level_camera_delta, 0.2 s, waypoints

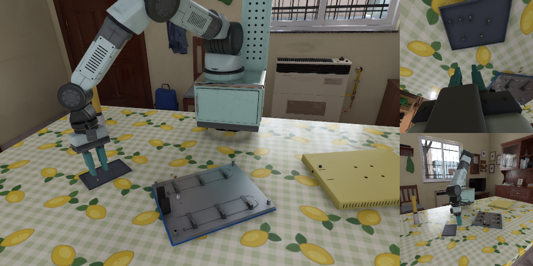R -316 441 636, 9 99 -11, 74 1 68, 26. Camera 1282, -2 46 89, 100 4 0

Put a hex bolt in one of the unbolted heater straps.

R470539535499519499500
